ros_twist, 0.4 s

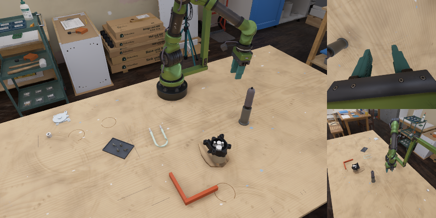R 213 239 162, -4 -8 -100, -96 27 2, 46. Camera 960 -464 783, -70 30 -65, 42 90 -4

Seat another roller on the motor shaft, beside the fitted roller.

twist: {linear: {x: -0.127, y: 0.126, z: 0.000}, angular: {x: 0.02, y: 0.16, z: -0.67}}
gripper: {position: 0.046}
